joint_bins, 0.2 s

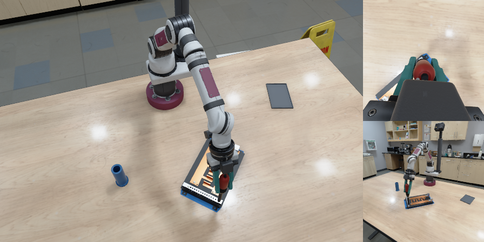R joints -6 39 79 -15 49 -5, 554 49 168, 34 0 -94, 0 -100 0, 30. Camera 839 -153 972, -57 15 -81, 29 96 -2

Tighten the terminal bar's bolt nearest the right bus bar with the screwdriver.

128 128 128 128 127 128 1
